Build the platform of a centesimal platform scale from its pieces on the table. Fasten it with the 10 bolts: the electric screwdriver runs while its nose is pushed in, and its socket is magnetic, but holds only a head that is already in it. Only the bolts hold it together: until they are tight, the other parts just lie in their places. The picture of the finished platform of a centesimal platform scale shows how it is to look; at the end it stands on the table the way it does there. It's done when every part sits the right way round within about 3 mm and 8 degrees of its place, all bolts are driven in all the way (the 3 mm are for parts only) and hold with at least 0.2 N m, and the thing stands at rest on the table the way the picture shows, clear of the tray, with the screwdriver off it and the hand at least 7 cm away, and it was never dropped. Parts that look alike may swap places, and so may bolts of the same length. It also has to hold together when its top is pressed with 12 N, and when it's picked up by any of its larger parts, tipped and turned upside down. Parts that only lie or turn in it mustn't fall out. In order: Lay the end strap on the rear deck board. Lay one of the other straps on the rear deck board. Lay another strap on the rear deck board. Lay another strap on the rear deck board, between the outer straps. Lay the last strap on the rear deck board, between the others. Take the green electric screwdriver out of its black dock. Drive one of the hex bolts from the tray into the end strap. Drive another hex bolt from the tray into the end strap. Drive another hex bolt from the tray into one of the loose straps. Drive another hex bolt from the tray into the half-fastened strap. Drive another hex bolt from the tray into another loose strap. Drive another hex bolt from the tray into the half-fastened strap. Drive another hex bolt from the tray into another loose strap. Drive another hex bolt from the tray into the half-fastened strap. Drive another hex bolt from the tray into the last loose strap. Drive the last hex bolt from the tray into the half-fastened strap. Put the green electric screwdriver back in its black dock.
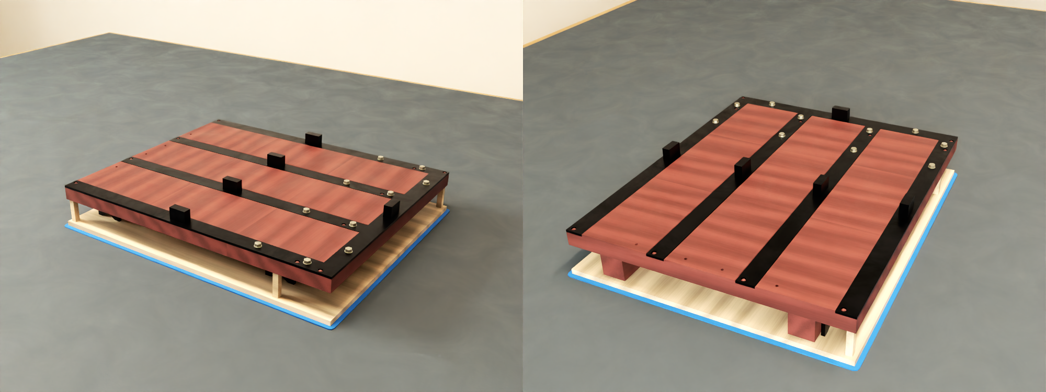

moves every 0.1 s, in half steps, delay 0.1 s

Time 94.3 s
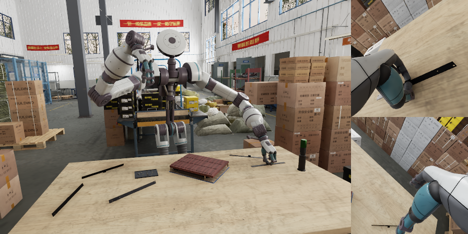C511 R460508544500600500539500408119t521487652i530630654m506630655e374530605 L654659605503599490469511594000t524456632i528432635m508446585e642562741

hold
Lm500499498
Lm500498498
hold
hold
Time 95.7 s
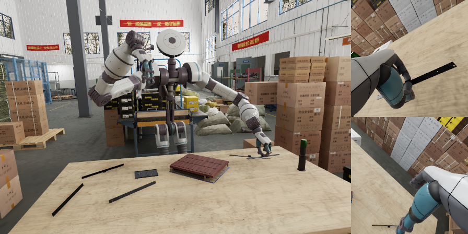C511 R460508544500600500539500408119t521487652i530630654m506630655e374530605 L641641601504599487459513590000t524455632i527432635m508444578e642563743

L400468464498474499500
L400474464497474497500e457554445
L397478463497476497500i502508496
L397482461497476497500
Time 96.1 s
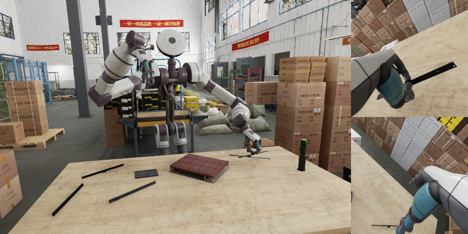C511 R460508544500600500539500408119t521487652i530630654m506630655e374530605 L621634594507599486443516581000t524455632i527432635m508444578e634574734

L395490461497476497500e437560424
L392490460497476497500
L392492460497474497500e424552414
L391500464499474496500
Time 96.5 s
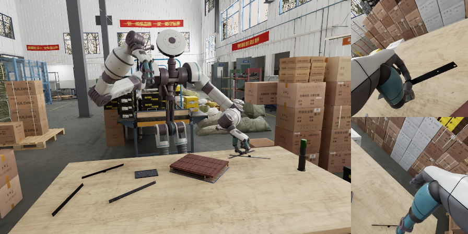C511 R460508544500600500539500408119t521487652i530630654m506630655e374530605 L600631586511598484430519569000t524455632i529432635m508444578e622586720

L391506464498474494500
L396514465498474494500e404542418
L402524466498474494500
L422532471499478496500
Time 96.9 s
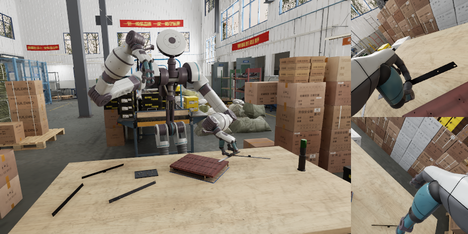C511 R460508544500600500539500408119t521487652i530630654m506630655e374530605 L578632579516598485419522554000t524455632i529433635m508444578e603595703

L445540481499486498500e439518464
L473538491499492498500
L489530497t502492497
L496520499
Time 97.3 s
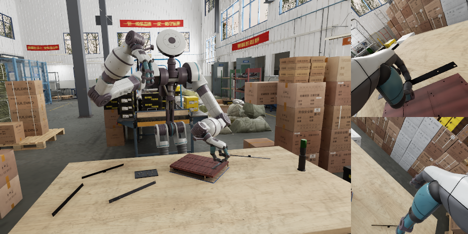C511 R459508544500600500539500408119t521487652i530630654m506630655e374530605 L566639574520597487413524544000t524455632i529433635m508444578e589600694

hold
hold
hold
Li501508495
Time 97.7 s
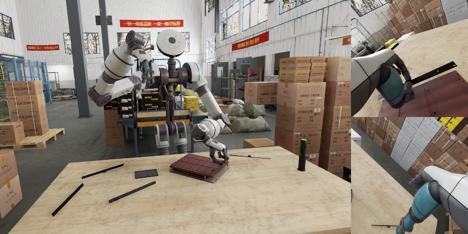C511 R460508544500600500539500408119t521487652i530630654m506630655e374530605 L566641574520597486413524544000t524455633i529432635m508444578e588600694

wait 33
L498502501
L498510501504500501500
L498518501507498502500
L498518499507498502500
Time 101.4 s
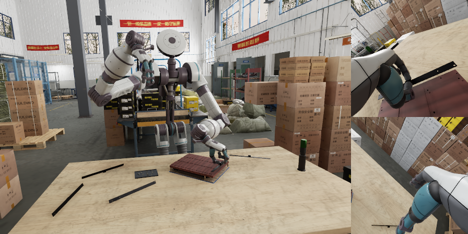C511 R460508544500600500539500408119t521487652i530630654m506630655e374530605 L566642574520597488413523544000t524455633i529432635m508444578e588601694

L496516499505500503500t503492497
L498514501
L500512500
hold
